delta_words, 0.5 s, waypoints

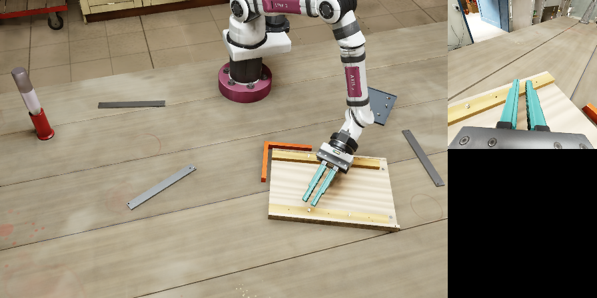R 208 858 616, -53 44 -72, -80 1 60, 11. Camera 1668, 0 74 67, 100 0 0

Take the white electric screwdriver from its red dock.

R left 170 up 41 away 60 tipaway 1 cw 20 tipright 1 open 49
